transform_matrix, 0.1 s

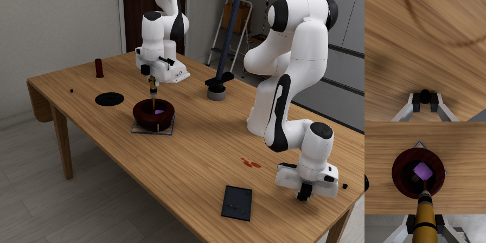R 446 27 234, 1 0 -100, 0 100 0, 30. L 329 735 19, 0 1 -100, -50 87 0, 15. Camera 1236 1090 859, -57 -63 -53, -75 66 3
right matrix: -1.000 -0.004 0.012 0.446 -0.004 1.000 0.003 0.027 -0.012 0.003 -1.000 0.234; gripper: 0.030
left matrix: -0.866 -0.500 0.000 0.329 -0.500 0.866 0.005 0.735 -0.002 0.005 -1.000 0.019; gripper: 0.015

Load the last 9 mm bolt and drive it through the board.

right matrix: -1.000 -0.004 0.013 0.448 -0.004 1.000 0.003 0.026 -0.013 0.002 -1.000 0.232; gripper: 0.000
left matrix: -0.866 -0.500 -0.001 0.329 -0.500 0.866 0.005 0.735 -0.001 0.005 -1.000 0.019; gripper: 0.010
